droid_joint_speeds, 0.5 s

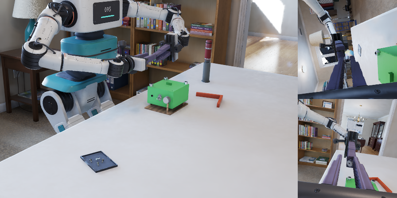R joints 51 59 -73 109 -13 42 -105, 402 -33 231, 1 100 0, 100 -1 0, 30. L joints 76 55 -96 108 -11 35 -10, 415 3 221, -2 -98 -17, 0 17 -98, 17. Torso joints 330. Camera 1226 -1449 615, -47 81 -34, 86 51 3

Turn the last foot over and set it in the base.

[0.17, 0.29, -0.11, -0.15, -0.06, 0.34, 0.37, 0.43, 1.23, -0.84, -0.97, -0.28, -0.56, -0.09, 1.24, 1.00, -0.001]
